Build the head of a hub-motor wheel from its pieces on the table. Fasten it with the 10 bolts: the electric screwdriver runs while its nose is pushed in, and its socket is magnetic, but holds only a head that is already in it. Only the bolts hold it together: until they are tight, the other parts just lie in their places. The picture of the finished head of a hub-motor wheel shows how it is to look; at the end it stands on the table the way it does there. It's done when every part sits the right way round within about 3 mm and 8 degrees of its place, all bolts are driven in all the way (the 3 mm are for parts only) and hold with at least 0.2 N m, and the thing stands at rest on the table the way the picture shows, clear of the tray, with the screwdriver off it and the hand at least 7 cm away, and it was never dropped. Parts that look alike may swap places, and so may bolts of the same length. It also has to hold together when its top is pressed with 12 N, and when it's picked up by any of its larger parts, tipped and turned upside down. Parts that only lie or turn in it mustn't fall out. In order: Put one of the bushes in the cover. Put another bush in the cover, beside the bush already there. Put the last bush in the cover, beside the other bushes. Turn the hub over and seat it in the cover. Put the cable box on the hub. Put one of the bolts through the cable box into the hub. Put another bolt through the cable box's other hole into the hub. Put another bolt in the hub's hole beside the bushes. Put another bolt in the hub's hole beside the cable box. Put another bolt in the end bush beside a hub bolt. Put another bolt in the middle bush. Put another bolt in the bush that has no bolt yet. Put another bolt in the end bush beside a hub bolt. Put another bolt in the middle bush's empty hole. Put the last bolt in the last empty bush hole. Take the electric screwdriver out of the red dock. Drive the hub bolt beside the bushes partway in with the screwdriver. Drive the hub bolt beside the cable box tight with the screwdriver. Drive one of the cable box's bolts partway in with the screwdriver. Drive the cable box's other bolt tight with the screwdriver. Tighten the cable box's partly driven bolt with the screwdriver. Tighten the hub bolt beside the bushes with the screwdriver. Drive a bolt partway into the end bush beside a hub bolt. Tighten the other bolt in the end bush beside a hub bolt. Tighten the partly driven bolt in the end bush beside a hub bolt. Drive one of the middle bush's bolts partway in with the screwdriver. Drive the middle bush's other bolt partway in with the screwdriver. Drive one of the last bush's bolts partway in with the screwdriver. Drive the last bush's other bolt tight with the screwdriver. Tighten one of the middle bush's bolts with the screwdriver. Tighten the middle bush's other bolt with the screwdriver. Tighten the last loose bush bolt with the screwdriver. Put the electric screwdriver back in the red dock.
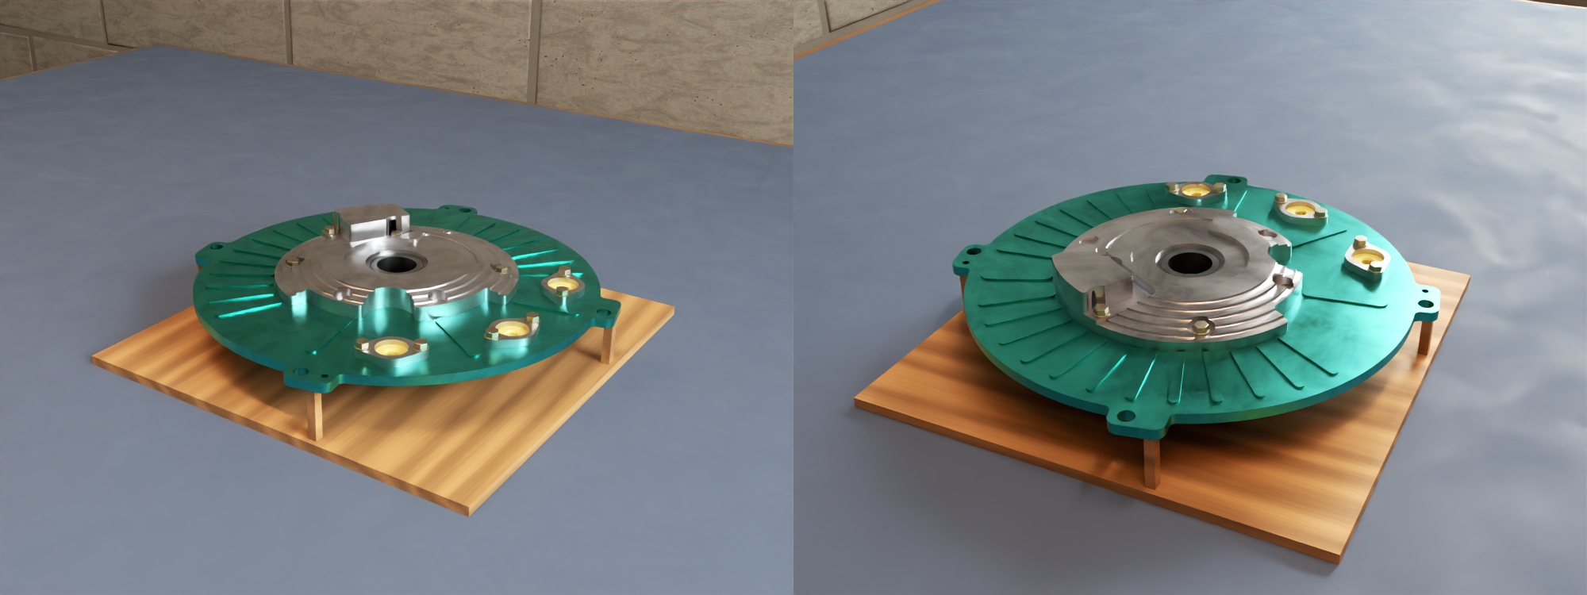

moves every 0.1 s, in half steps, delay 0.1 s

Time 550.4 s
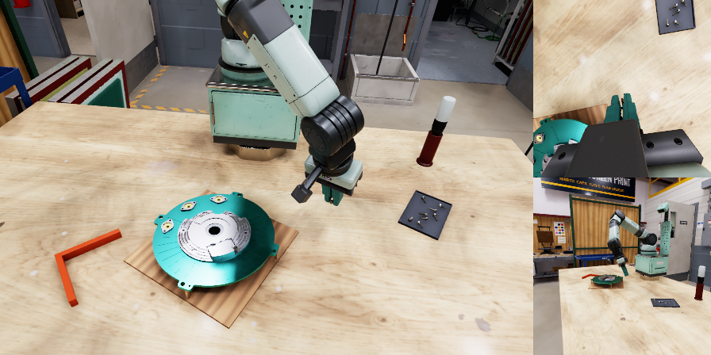C538 R536616382522593530580500441008e478507401

R398504476500550502500
R396502476500550502500
R394500476500552500500
R397504478500550500500
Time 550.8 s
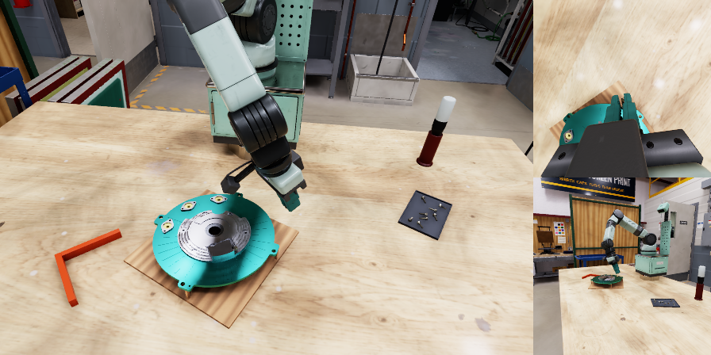C538 R514616377532593521552501415008e461503408

R395508480500550500500
R397514482500550500500
R401520482500548502500
R407522484500544502500
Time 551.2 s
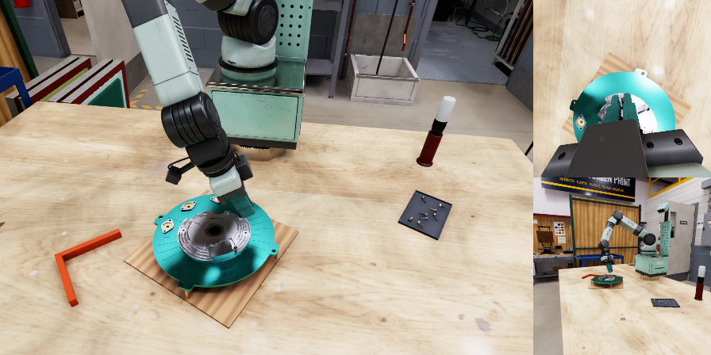C538 R491618373537593507516501401008e447501416

R417522485498540500500
R429524488498534500500
R443526489500526500500
R463528492500518500500
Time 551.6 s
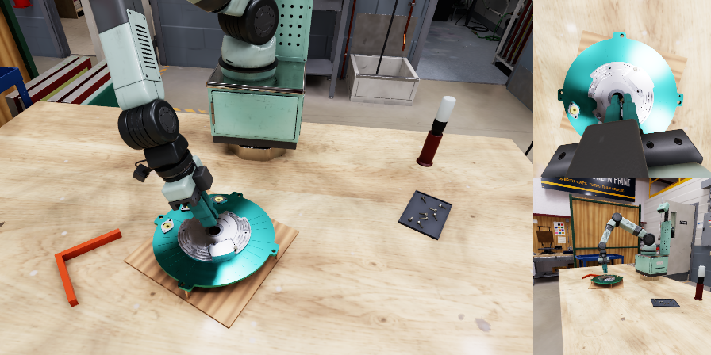C538 R474623370537593496488501401008e438504421

R480530497500510500500
R492524496
R500516498
hold
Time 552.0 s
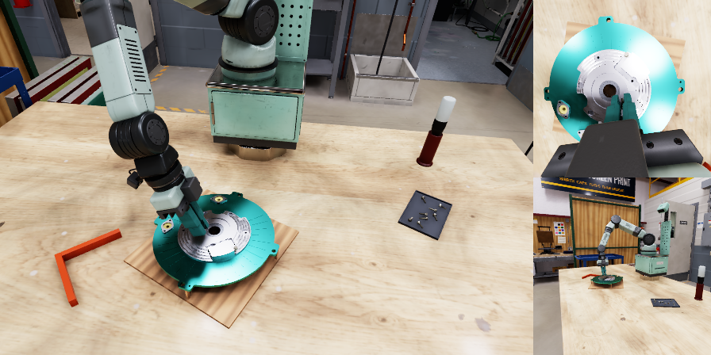C538 R470629369537593494482501402008e435509420

R500502500
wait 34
R498502500
R496504500
R496504500
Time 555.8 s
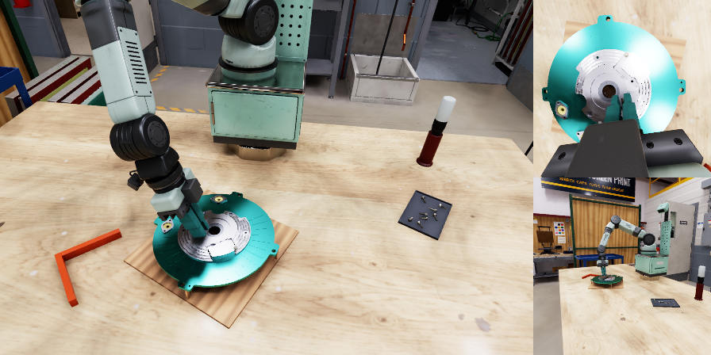C538 R470630369537593494482501402008e435509420

R498504500
R500506500
hold
R500504500
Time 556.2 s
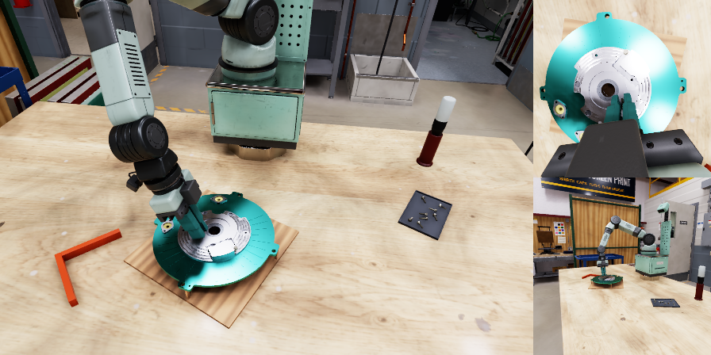C538 R469631369537593494482501402008e435510420

R500504500
R500506500
R500500500
hold
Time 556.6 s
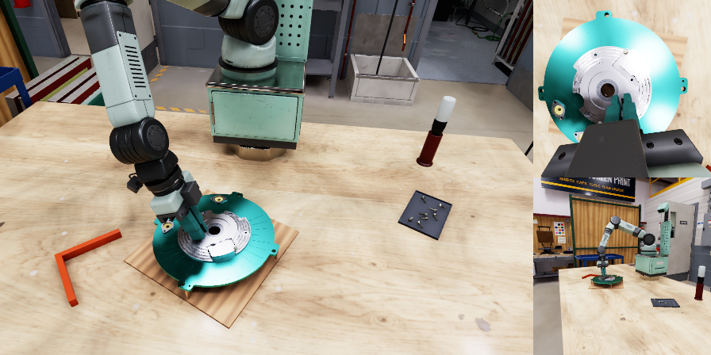C538 R469631369537593494482501402008e435511419

hold
hold
hold
hold
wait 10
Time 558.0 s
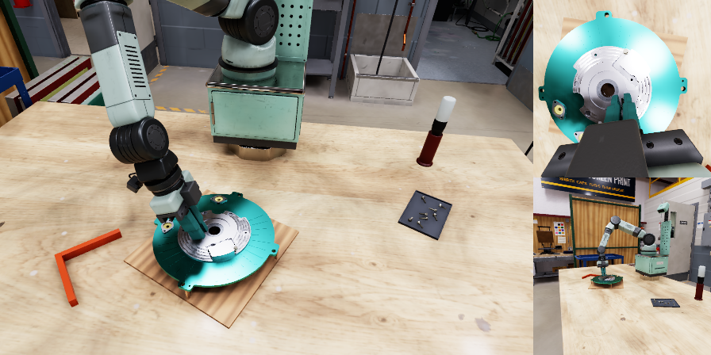C538 R469631369537593494482501402008e435511419

hold
hold
hold
R500500500500500500515
R502500500500502500504
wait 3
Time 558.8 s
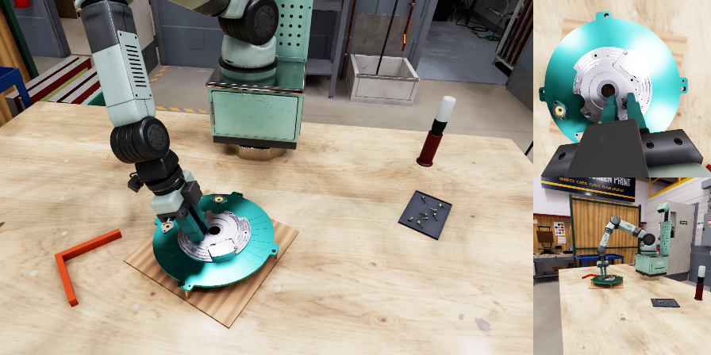C538 R470631369537593494481501402015e435510419

R498500500500498494500
R498498500497500486500
R498496500497500478500
R498496500496500472500
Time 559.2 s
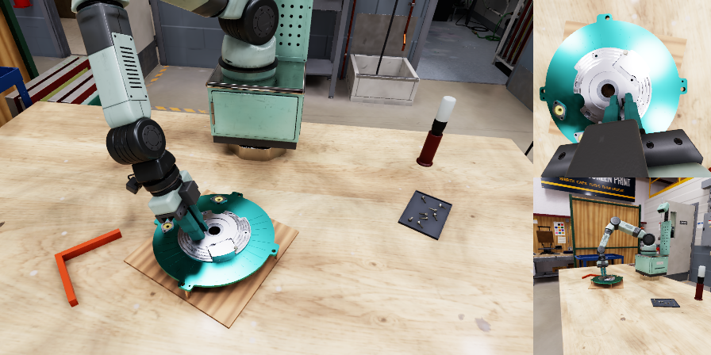C538 R469631369541591493481501402012e431513421

R498496498494500464500
R500494500492500458500
R498494500491500456500
R496496500491500454500
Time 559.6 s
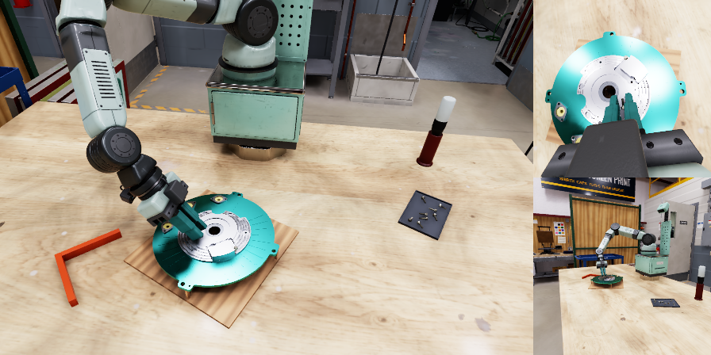C538 R470630369563577489482501402012e416527431

R498496500491500454500
R498496500491500454500
R496498500494500460500
R496500500494500464500
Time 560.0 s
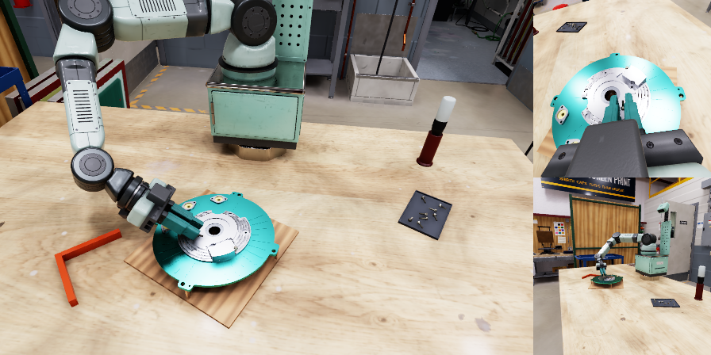C538 R469629369585550485482501402012e407549442

R498500500494500470500
R500500500497500478500
R500500500499502486500
R500500500500502494500
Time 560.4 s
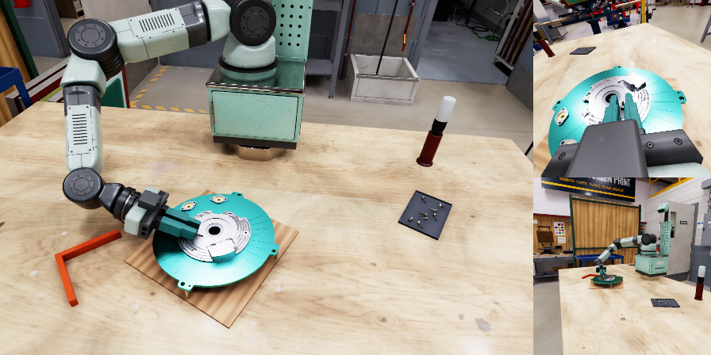C538 R468628369594530484483501402012e406563445

hold
hold
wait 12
R500500500500500500488
hold
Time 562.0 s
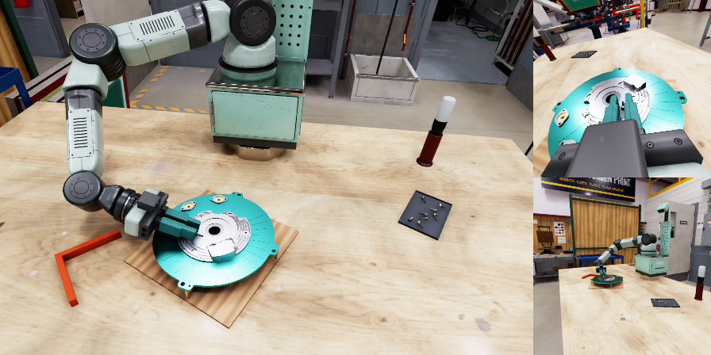C538 R468628369595527483482501402012e406565446

hold
hold
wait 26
R500490502
R498476502500500502500
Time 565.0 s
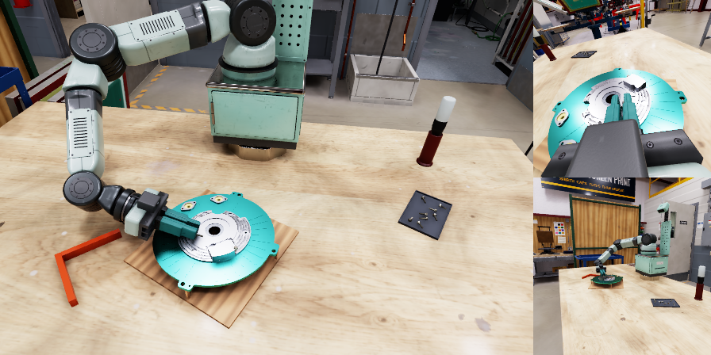C538 R468628369595527483482501402008e406565446

R498470500511502511500
R502468500523504521500
R504472502533506524500
R502476504543508521500
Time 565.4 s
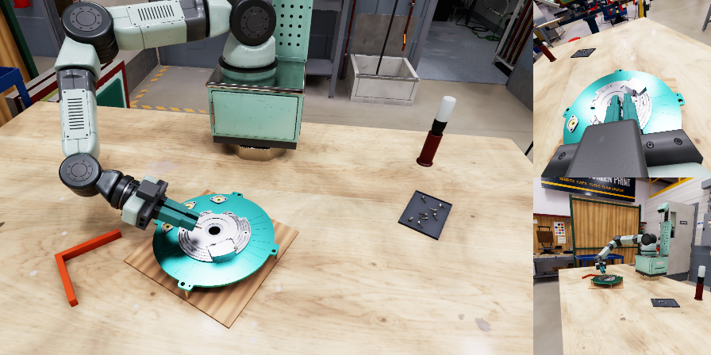C538 R468622369591538484479510403008e405554445

R504478504551510513500
R506476504552512505500
R506478504552514501500
R506480502552518497500
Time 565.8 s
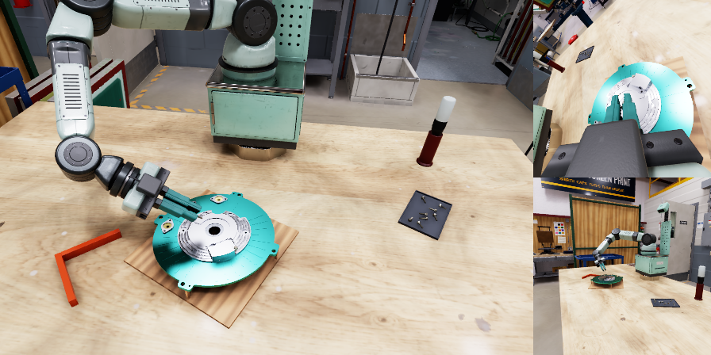C538 R469617370586550494470543415008e410537437

R506486502550520497500
R506490500546522501500
R504494500546524505500
R504498502549524509500
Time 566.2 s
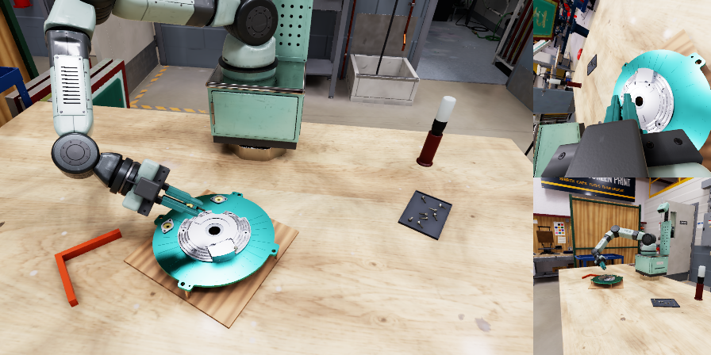C538 R471614370586551499458570442008e415530432

R504500502547524513500
R504502500547524515500
R504504500545524517500
R504504500543526517500
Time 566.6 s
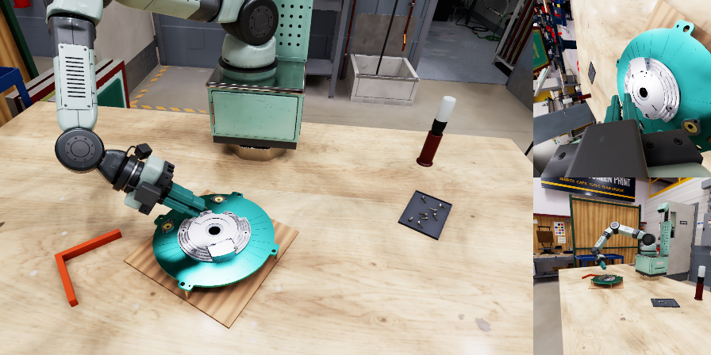C538 R472614371581558503443580479008e422522426

R504504500541528520500
R502504500541530520500
R502502500539530520500
R504502500537532520500
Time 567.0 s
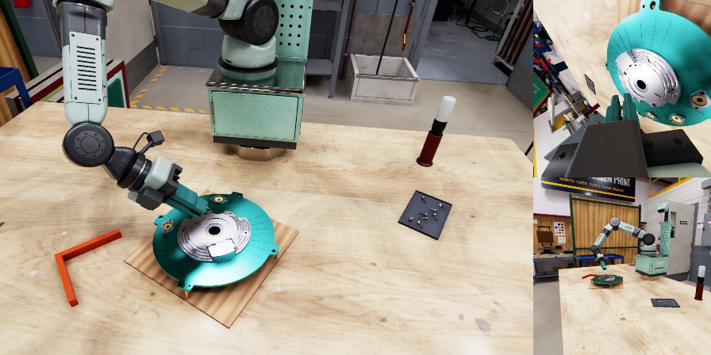C538 R472615371573568507432571517008e431514421

R504502500537532522500
R502502500537534522500
R504502498533534522500
R504504498531538522500
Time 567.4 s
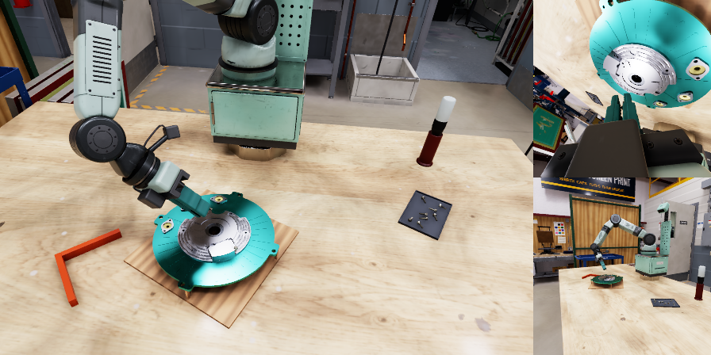C538 R473615370564576510431550552008e441507416

R502502498529540522500
R502502498527540522500
R502502498525542523500
R502504498525542523500
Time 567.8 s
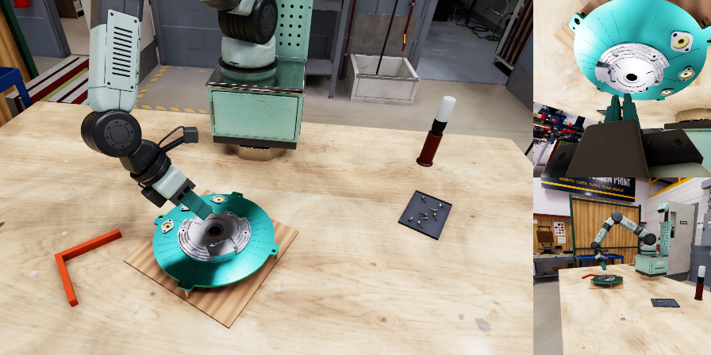C538 R474616370553584510445525580008e452502413

R502502496523542521500
R504502496521544519500
R502502496519546519500
R502502496517548521500
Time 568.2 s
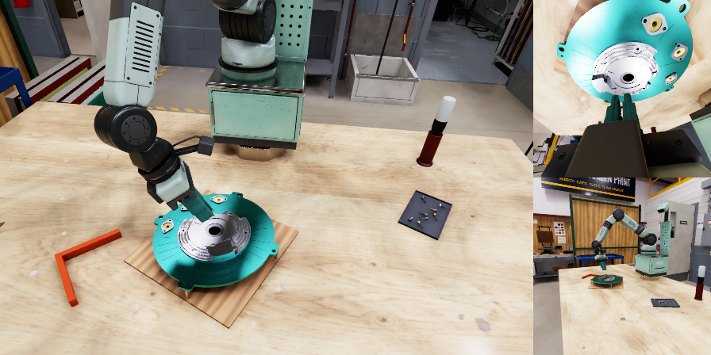C538 R474617369543590510473503596008e462499411

R502502494513548521500
R504502494511550519500
R502502494509550517500
R504504496509550517500
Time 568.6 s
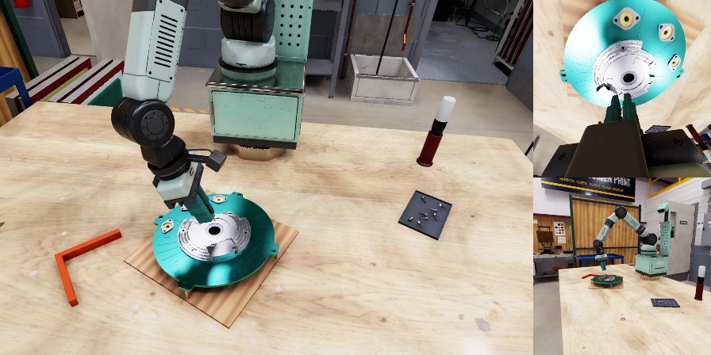C538 R474617368532595505510491599008e472496410

R504508494509552515500
R504512494507552514500
R502514494503552514500
R502516494501552514500
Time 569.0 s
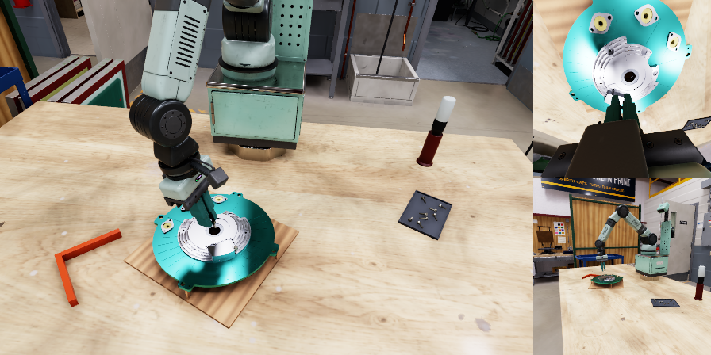C538 R475619366522597500548489587008e481495409

R502516494499548512500
R502516494499544510500
R502516494499538510500
R502516496500534508500
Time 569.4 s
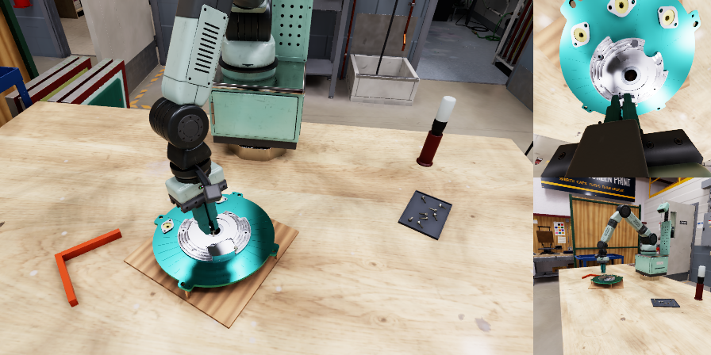C538 R475623365512599494576494565008e488495408

R500516498500528506500
R500518498500522506500
R500518498500512504500
R500516500500504502500
